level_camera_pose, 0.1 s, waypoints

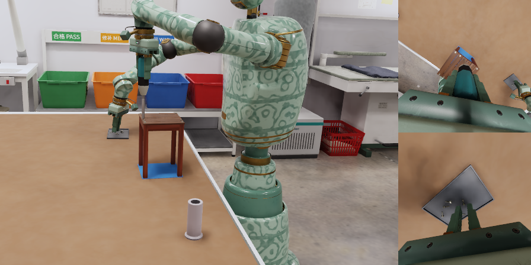R -352 559 1888, -16 99 3, -31 -2 -95, 14. L -175 234 1448, 0 100 0, -63 0 78, 34. Base. Camera 588, 1 28 96, 100 -5 0
R412640722484599503469498405014 L456558612500600500437500578034 B500500500

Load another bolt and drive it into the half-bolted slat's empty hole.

R413638722489599503427494432007 L456558612500600500437500578000
